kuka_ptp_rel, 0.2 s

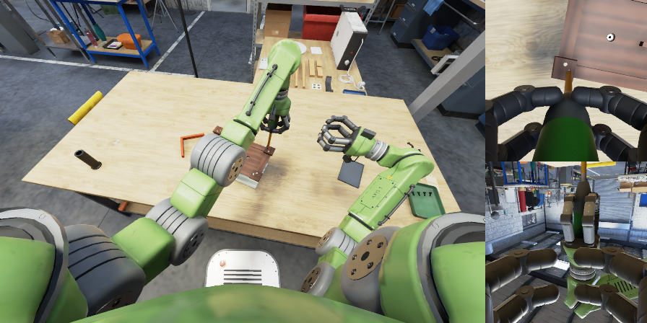R joints 44 -13 52 81 136 -121 -109, 500 -255 326, 57 82 0, -82 57 0, 13, tips 18 -14 131, 18 14 131, -18 15 131, -18 -14 131. L joints -32 41 57 17 64 -151 -12, 561 -109 254, 0 -3 -100, 29 96 -3, 6, tips 19 11 129, 18 -11 130, -18 -6 129, -18 10 129. Torso joints 655. Base. Camera 104 -2 728, 54 1 -84, 1 -100 0

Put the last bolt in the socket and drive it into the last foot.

L: PTP_REL {A1 0.20, A2 0.18, A3 -0.29, A4 0.07, A5 -0.06, A6 0.08, A7 -0.27}
L: GRIP(0.0)
